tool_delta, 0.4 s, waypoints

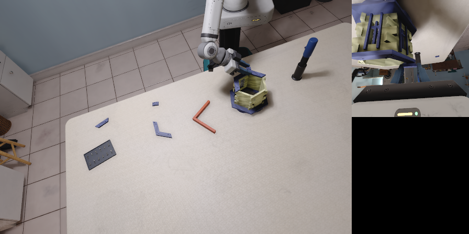R 197 787 697, 79 62 -2, 3 0 100, 35. Base. Camera 937, -15 85 51, 98 17 0

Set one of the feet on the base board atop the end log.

R503499502500501500493
